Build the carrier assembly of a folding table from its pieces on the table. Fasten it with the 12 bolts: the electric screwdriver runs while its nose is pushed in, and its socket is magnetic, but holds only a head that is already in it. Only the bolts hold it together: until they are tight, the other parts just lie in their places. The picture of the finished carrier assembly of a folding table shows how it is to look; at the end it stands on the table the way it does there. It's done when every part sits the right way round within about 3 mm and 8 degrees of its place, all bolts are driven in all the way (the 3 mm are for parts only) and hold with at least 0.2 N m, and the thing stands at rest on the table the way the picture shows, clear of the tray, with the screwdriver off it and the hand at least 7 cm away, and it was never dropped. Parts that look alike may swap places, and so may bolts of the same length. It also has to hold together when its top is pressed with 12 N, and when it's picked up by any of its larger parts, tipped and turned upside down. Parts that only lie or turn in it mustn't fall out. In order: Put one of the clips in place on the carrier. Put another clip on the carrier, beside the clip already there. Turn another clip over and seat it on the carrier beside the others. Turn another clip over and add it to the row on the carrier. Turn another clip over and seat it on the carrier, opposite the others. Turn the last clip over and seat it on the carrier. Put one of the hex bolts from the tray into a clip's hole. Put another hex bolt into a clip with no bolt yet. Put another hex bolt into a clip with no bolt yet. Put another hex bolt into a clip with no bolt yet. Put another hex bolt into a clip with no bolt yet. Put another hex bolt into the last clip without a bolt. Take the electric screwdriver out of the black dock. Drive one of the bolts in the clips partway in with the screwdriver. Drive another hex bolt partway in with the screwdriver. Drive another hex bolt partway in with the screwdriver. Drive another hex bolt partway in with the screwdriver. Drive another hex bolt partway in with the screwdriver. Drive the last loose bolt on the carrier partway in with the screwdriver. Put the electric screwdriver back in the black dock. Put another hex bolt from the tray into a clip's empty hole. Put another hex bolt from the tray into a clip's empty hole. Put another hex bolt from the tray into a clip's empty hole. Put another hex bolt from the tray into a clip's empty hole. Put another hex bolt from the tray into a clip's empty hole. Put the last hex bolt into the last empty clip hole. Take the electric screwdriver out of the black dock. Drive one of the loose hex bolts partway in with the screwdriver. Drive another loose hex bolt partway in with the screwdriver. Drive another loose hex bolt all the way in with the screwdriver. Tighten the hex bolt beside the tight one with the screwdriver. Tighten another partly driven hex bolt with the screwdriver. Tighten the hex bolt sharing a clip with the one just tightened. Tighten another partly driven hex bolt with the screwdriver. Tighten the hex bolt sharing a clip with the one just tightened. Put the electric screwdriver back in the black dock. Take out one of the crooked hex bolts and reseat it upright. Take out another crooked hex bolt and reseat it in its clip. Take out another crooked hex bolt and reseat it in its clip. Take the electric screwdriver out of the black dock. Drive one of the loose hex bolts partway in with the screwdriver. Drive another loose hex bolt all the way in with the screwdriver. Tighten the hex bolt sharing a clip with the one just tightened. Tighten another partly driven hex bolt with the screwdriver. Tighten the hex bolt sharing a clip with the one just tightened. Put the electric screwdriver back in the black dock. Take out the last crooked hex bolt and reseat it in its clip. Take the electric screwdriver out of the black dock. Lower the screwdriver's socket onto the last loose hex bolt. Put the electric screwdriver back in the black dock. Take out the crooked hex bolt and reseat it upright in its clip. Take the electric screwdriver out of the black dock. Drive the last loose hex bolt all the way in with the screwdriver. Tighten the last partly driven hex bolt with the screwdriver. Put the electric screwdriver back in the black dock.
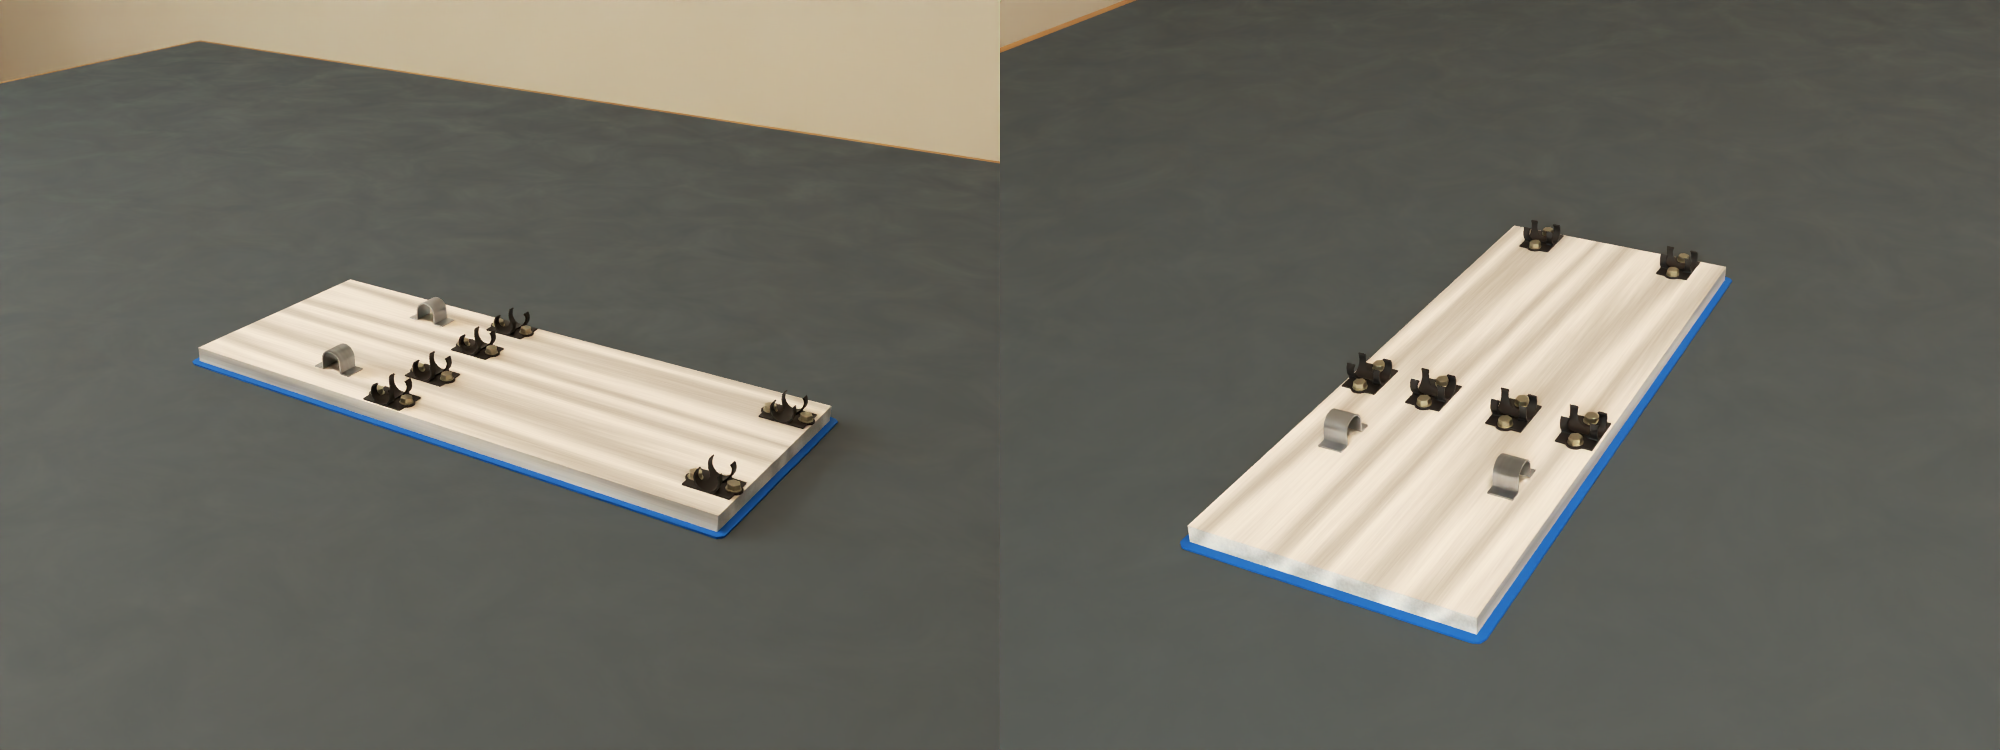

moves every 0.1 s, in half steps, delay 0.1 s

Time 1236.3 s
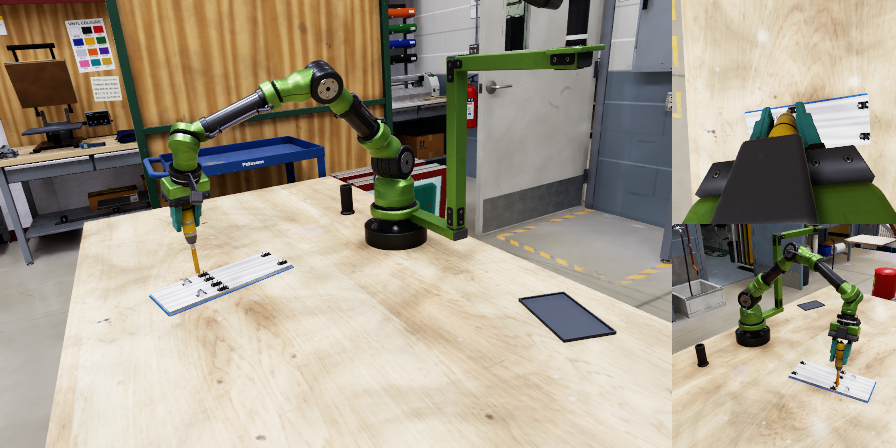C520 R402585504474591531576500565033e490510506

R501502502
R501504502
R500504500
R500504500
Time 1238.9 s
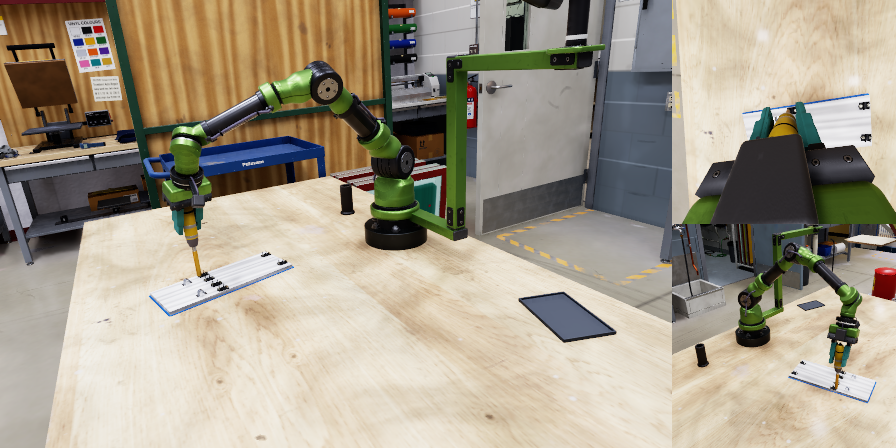C520 R403587504474592531576500565033e490511505

hold
hold
R498506501
R498510501
R500510500
R500510500
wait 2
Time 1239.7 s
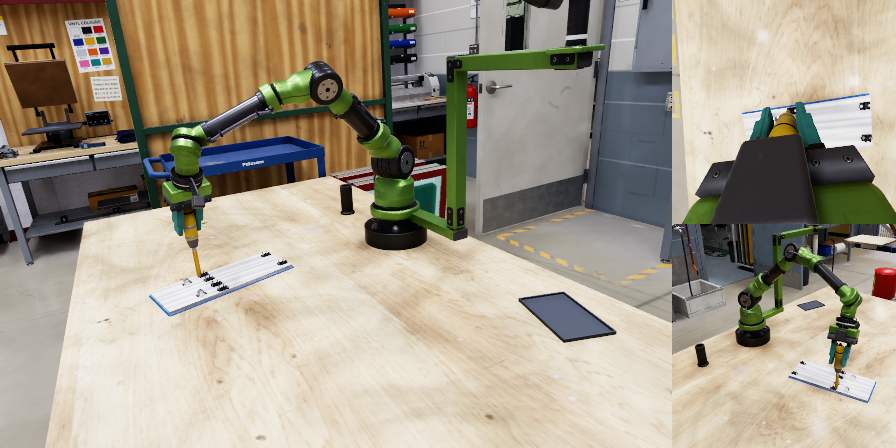C520 R403588504474592531576500565033e489511505

hold
hold
hold
hold
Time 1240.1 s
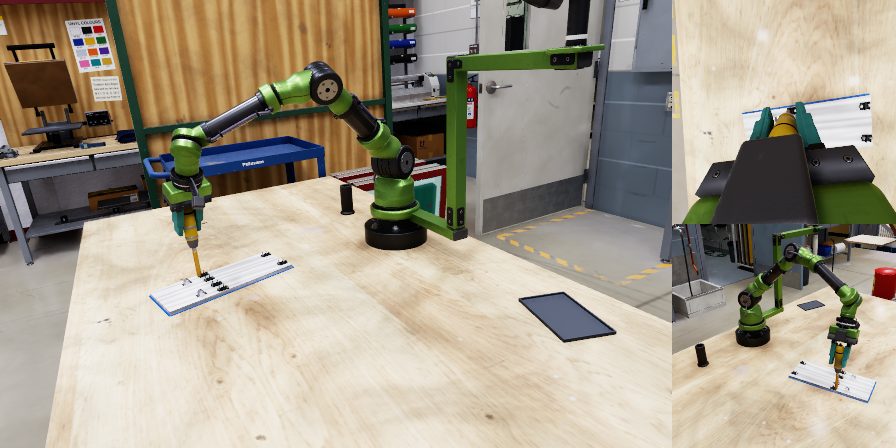C520 R403588504474592531576500565033e489511505

hold
hold
R500508500
hold
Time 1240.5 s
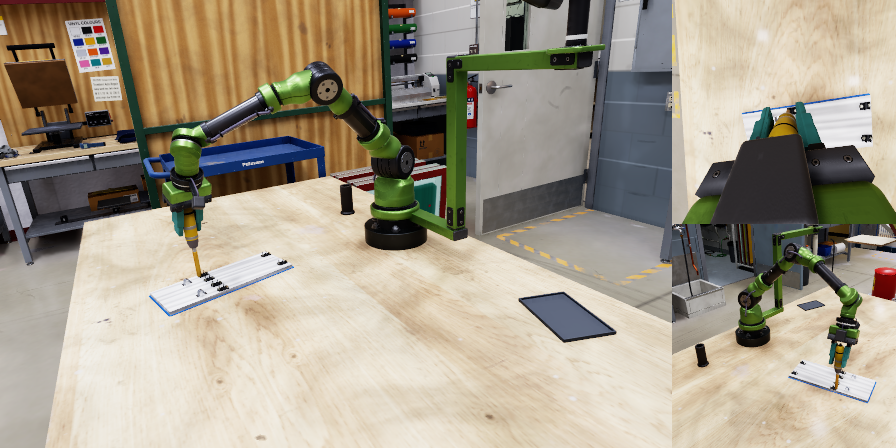C520 R403588504474592531576500565033e489511505

hold
R500508500
hold
hold
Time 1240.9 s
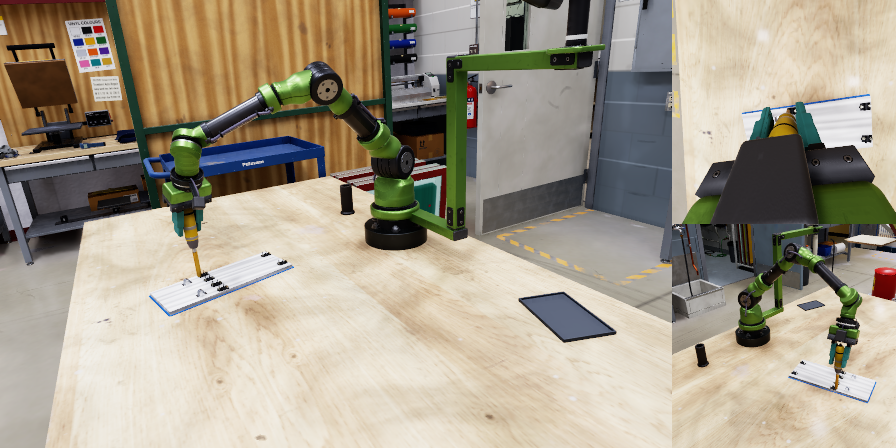C520 R403588504474592531576500565033e489511505

R500508500
hold
hold
hold
hold
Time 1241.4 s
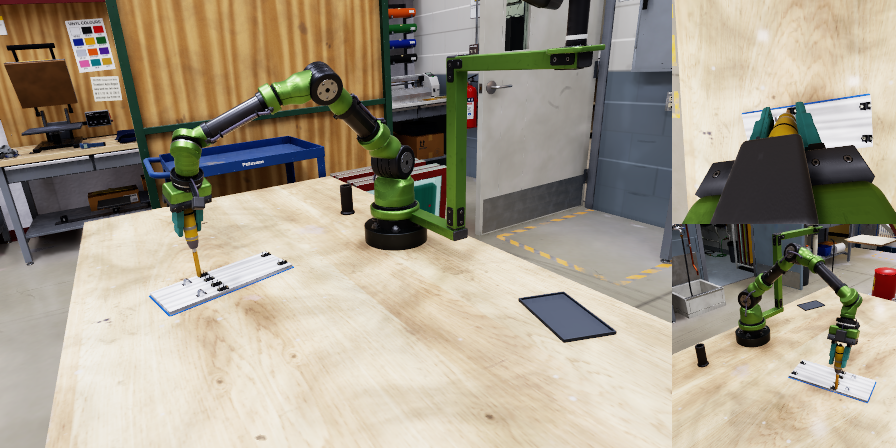C520 R403588504474592531576500565033e489511505

R500506500
R500504500
R500502500
R500500500
hold
